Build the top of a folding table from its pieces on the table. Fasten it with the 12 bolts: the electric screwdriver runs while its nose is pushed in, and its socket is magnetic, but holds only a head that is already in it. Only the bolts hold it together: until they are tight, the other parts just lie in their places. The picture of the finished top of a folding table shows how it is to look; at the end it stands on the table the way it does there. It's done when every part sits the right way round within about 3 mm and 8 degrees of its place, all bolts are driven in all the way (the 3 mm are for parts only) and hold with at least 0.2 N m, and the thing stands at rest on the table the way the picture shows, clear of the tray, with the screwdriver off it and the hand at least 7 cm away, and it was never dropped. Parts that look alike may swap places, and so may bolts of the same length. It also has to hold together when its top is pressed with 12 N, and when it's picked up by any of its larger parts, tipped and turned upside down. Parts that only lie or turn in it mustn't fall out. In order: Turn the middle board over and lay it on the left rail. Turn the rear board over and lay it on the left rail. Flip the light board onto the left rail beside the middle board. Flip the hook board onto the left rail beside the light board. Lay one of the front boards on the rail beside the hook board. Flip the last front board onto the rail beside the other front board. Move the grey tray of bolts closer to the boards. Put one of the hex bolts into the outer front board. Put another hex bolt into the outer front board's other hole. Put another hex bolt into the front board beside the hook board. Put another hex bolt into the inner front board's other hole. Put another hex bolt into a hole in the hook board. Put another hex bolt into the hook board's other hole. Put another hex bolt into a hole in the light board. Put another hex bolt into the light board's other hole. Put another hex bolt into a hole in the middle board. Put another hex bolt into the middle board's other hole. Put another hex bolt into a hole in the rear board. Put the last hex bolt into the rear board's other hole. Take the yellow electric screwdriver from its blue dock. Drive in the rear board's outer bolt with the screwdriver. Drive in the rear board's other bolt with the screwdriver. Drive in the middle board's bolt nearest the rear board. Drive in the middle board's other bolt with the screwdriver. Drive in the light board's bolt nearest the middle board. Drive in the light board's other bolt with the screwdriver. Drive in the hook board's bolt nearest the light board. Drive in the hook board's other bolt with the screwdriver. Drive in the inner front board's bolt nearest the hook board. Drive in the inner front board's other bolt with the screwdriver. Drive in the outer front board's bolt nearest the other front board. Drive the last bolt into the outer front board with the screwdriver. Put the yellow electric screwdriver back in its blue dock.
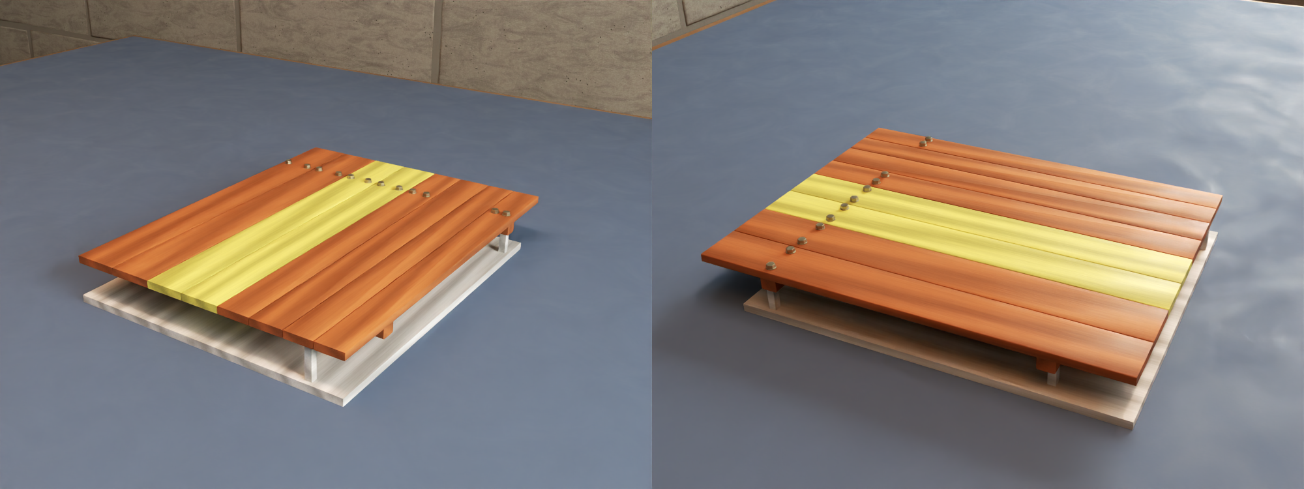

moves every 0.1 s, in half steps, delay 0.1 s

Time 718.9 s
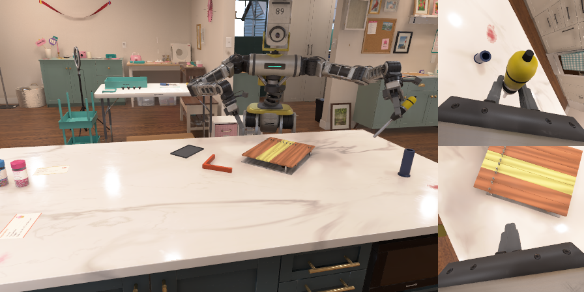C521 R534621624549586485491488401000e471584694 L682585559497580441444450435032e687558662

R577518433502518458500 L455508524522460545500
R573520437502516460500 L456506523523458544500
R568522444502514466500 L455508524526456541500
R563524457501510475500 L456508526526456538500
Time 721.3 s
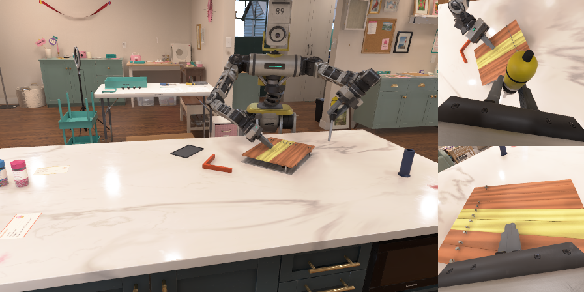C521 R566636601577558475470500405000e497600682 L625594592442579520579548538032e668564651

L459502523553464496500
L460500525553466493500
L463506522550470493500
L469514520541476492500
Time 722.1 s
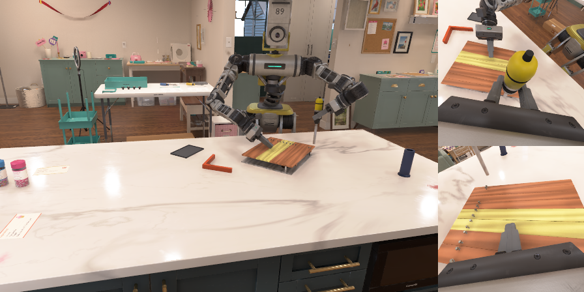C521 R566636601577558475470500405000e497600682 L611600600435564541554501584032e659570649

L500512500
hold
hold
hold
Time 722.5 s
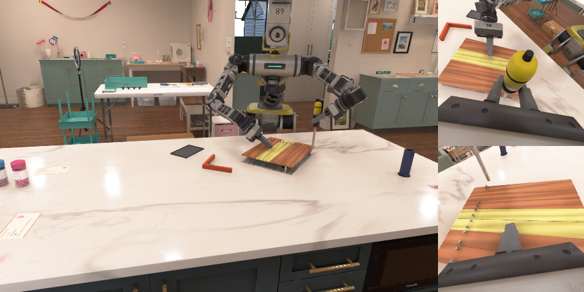C521 R566636601577558475470500405000e497600682 L611602601435564541554500584032e659571649

hold
hold
hold
hold
hold
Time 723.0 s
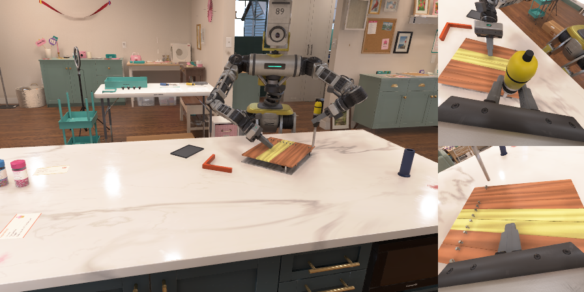C521 R566636601577558475470500405000e497600682 L611602601435564541554500584032e659571649

hold
hold
hold
hold
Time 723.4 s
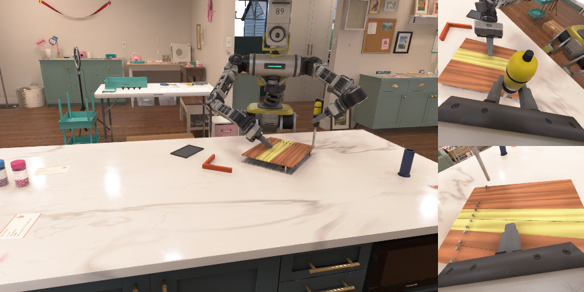C521 R566636601577558475470500405000e497600682 L611602601435564541554500584032e659571649

hold
hold
hold
hold
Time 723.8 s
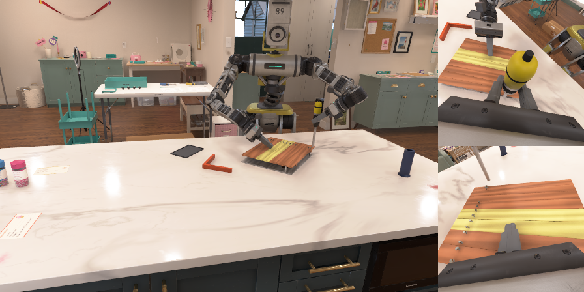C521 R566636601577558475470500405000e497600682 L611602601435564541554500584032e659571649

hold
hold
hold
hold
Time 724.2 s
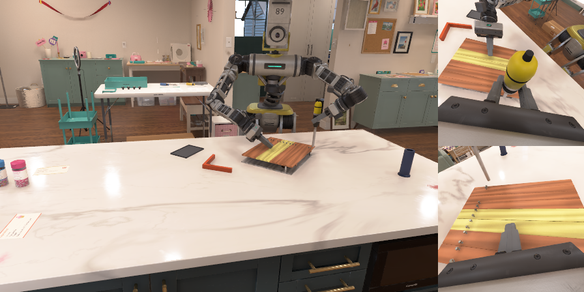C521 R566636601577558475470500405000e497600682 L611602601435564541554500584032e659571649

hold
hold
hold
hold
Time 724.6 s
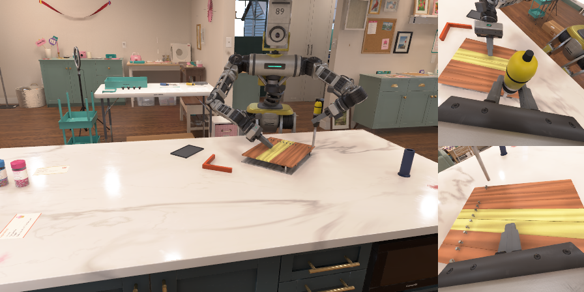C521 R566636601577558475470500405000e497600682 L611602601435564541554500584032e659571649

hold
hold
hold
hold
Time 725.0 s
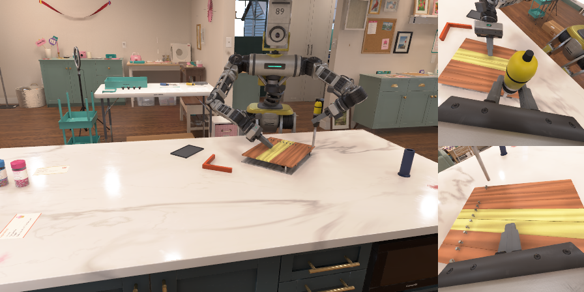C521 R566636601577558475470500405000e497600682 L611602601435564541554500584032e659571649

hold
hold
hold
hold
hold
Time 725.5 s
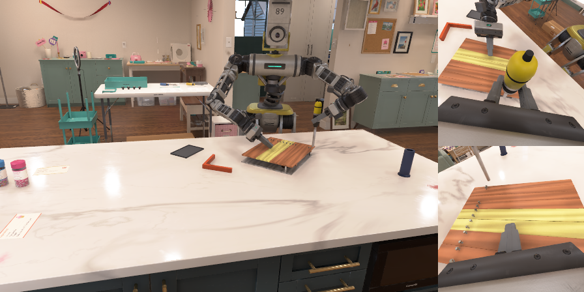C521 R566636601577558475470500405000e497600682 L611602601435564541554500584032e659571649

hold
hold
hold
hold
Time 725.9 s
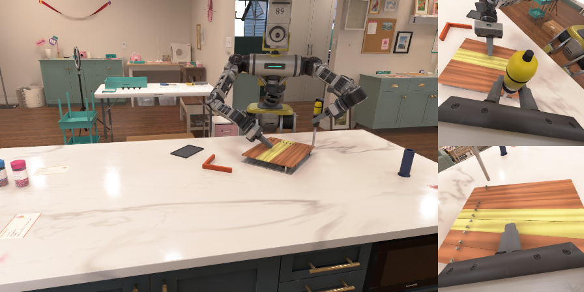C521 R566636601577558475470500405000e497600682 L611602601435564541554500584032e659571649

hold
hold
hold
hold
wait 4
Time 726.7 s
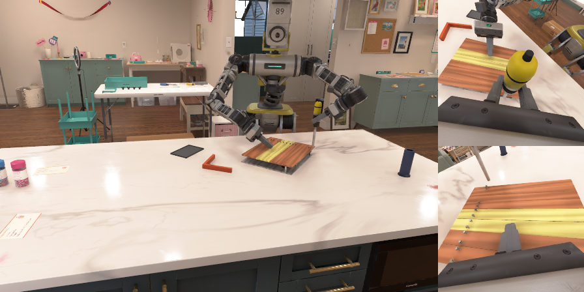C521 R566636601577558475470500405000e497600682 L611602601435564541554500584032e659571649

hold
hold
hold
hold
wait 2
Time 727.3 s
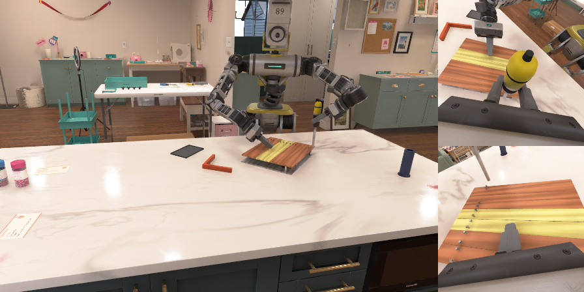C521 R566636601577558475470500405000e497600682 L611602601435564541554500584032e659571649

hold
hold
hold
hold
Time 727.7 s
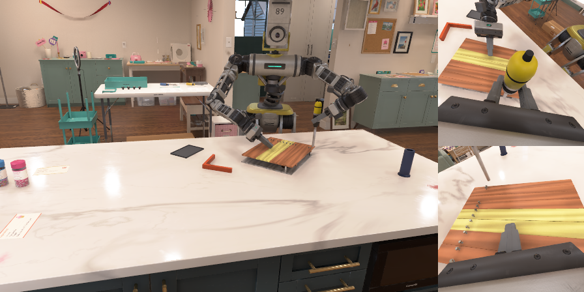C521 R566636601577558475470500405000e497600682 L611602601435564541554500584032e659571649

hold
hold
hold
hold
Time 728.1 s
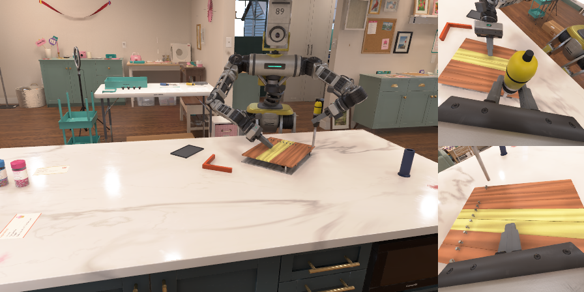C521 R566636601577558475470500405000e497600682 L611602601435564541554500584032e659571649

hold
hold
hold
hold
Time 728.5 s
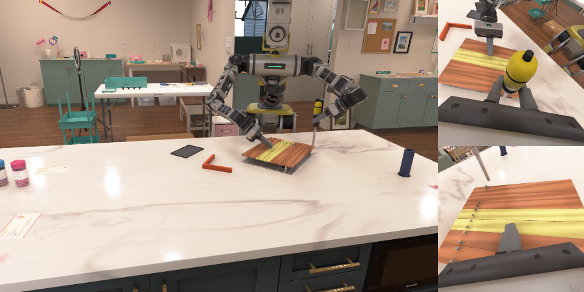C521 R566636601577558475470500405000e497600682 L611602601435564541554500584032e659571649

L499500499
L496502501
L491504505
L491510505500498500500
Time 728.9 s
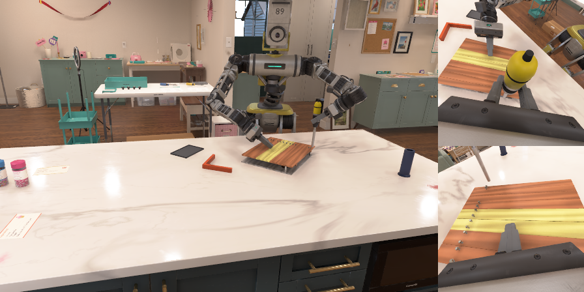C521 R566636601577558475470500405000e497600682 L610603601435564541554500584032e659571649

L493516504
L494518503
L497516503
L499510501
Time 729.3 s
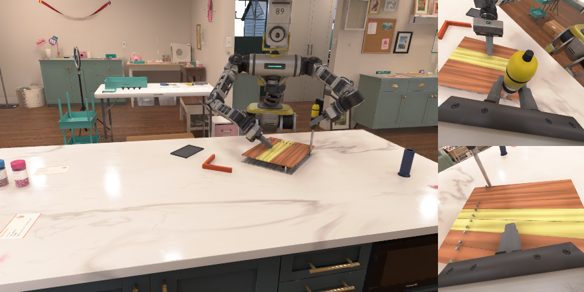C521 R566636601577558475470500405000e497600682 L609606602435564541553500585032e660573650

L500506500
hold
hold
hold
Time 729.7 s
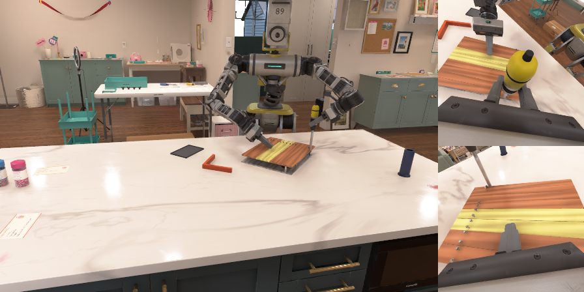C521 R566636601577558475470500405000e497600682 L609607602435564541553501585032e660574650

hold
hold
hold
hold
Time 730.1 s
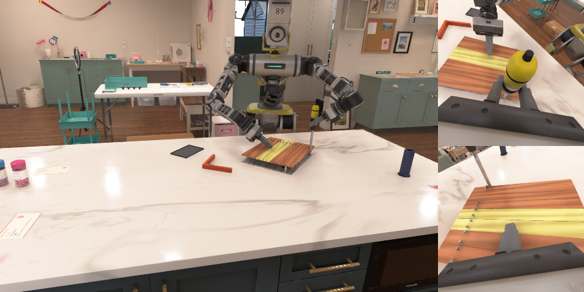C521 R566636601577558475470500405000e497600682 L609607602435564541553501585032e660574650

hold
hold
hold
hold
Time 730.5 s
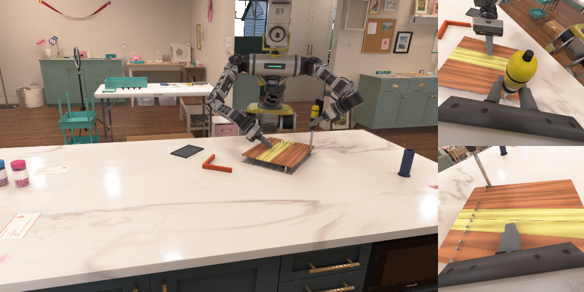C521 R566636601577558475470500405000e497600682 L609607602435564541553501585032e660574650

hold
hold
hold
hold
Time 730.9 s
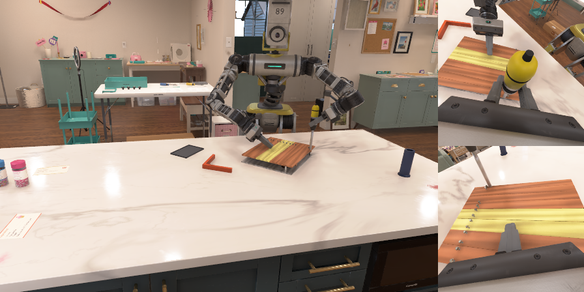C521 R566636601577558475470500405000e497600682 L609607602435564541553501585032e660574650

hold
hold
hold
hold
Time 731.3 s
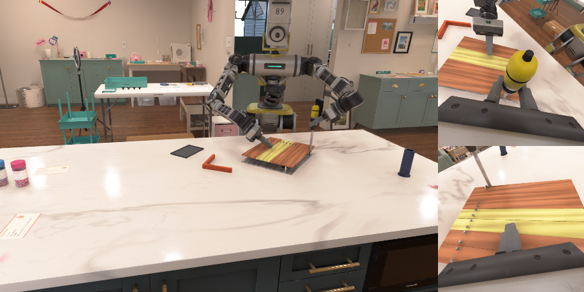C521 R566636601577558475470500405000e497600682 L609607602435564541553501585032e660574650

hold
hold
hold
hold
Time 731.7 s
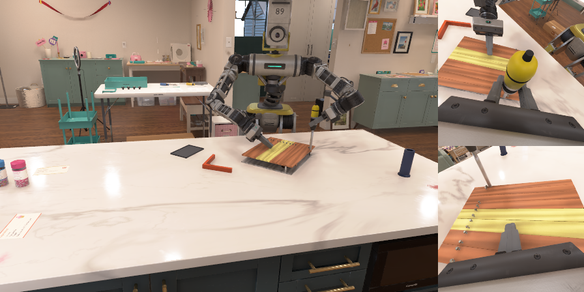C521 R566636601577558475470500405000e497600682 L609607602435564541553501585032e660574650

hold
L499500499
L499494499
L500486503
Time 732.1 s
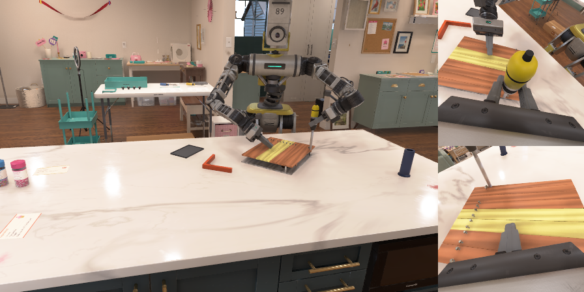C521 R566636601577558475470500405000e497600682 L609607602435564541553500585032e660574650

L504476507
L506482513
L505494514
L504504510
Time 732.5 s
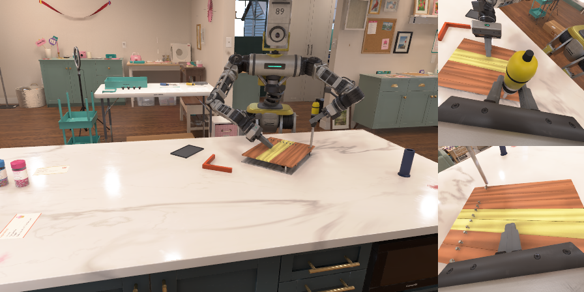C521 R566636601577558475470500405000e497600682 L609603604435564541553501585032e662573651

L503506503
L501508499
L499508499
hold
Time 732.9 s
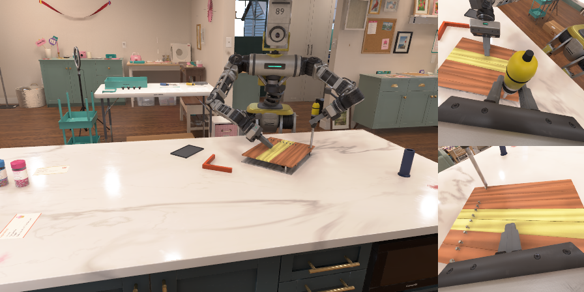C521 R566636601577558475470500405000e497600682 L610605605434564541553501585032e664575652

L500506497
L500508497
L501512499
L501514499
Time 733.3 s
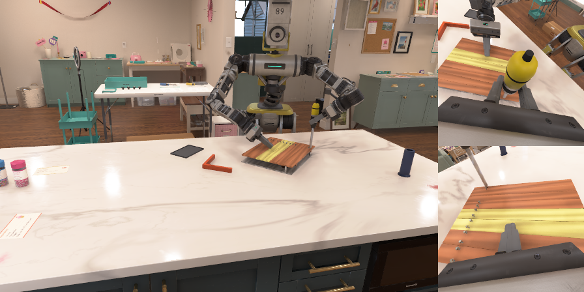C521 R566636601577558475470500405000e497600682 L610605605434563541553501585032e663575652

L501514499
L500512500
hold
hold
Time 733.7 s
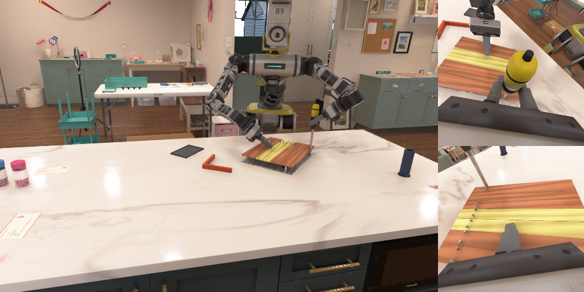C521 R566636601577558475470500405000e497600682 L610606604435564541553501585032e663575652

hold
hold
hold
hold
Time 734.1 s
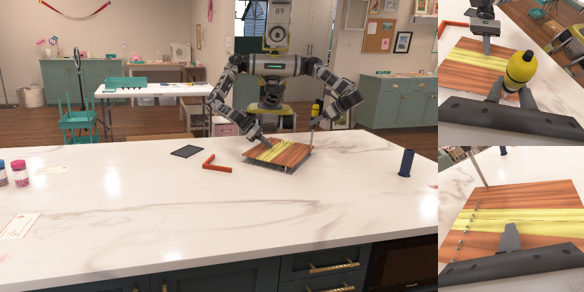C521 R566636601577558475470500405000e497600682 L610606604435564541553501585032e663575652

hold
L500510500
L500512500
hold
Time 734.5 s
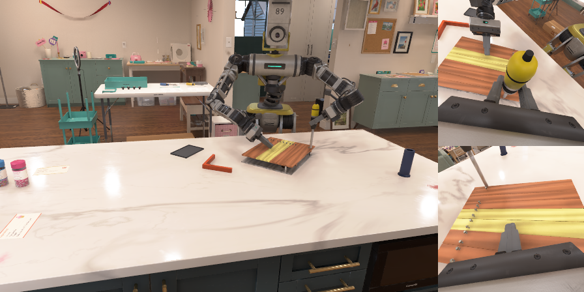C521 R566636601577558475470500405000e497600682 L610606605435564541553501585032e663575652

hold
hold
L500512500
hold
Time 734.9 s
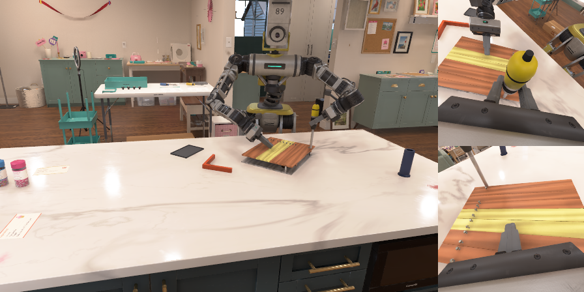C521 R566636601577558475470500405000e497600682 L610606604435564541553501585032e663575652

L499512499
hold
hold
hold
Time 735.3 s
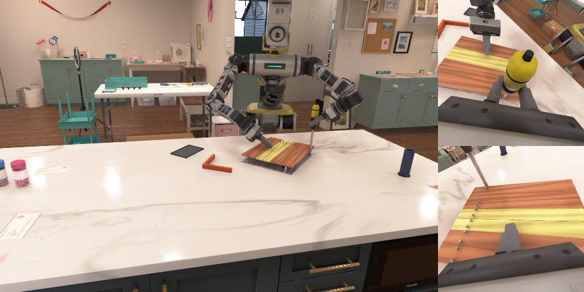C521 R566636601577558475470500405000e497600682 L610607604435564541553500585032e663575652

hold
hold
hold
L499512499
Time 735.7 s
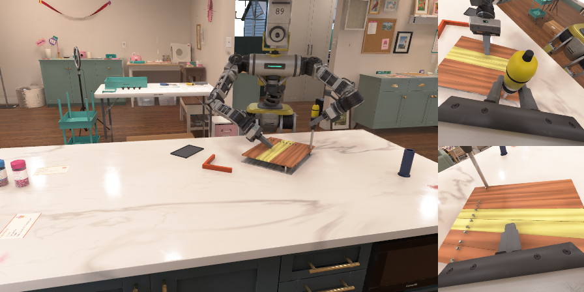C521 R566636601577558475470500405000e497600682 L610607604435564541553500585032e663575652

hold
hold
L500512500
hold
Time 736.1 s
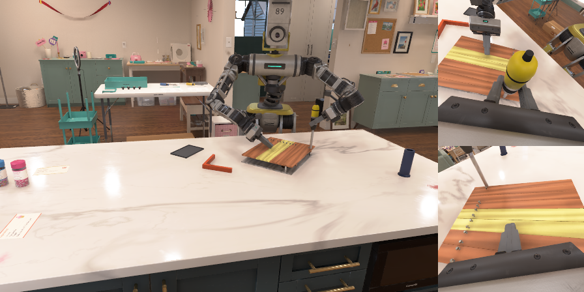C521 R566636601577558475470500405000e497600682 L610607604435564541553500585032e663575652

hold
hold
hold
hold
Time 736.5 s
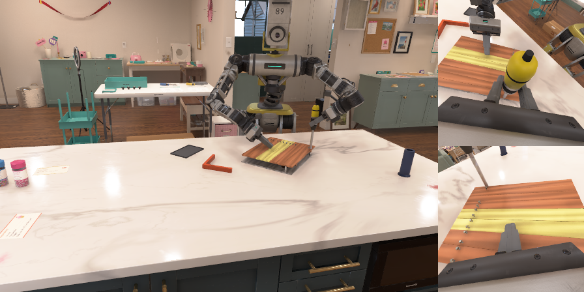C521 R566636601577558475470500405000e497600682 L610607604434563541553500585032e663575652

L500512500
hold
hold
hold
